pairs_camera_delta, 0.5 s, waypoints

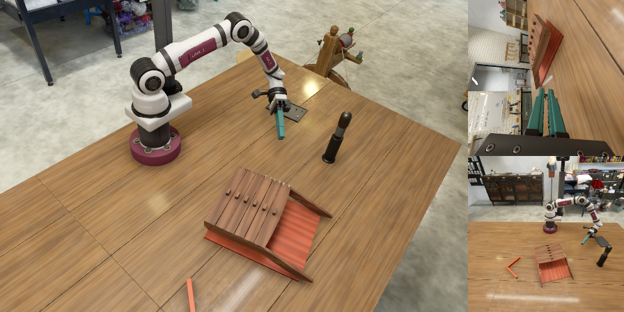R 160 -70 1116, 4 92 -38, -17 38 91, 6. Camera 829, 8 -69 -72

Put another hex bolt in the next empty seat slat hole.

position x=-22 y=+34 z=-55 rotation rx=-13.1 ry=-42.8 rz=+8.4 grip=-6
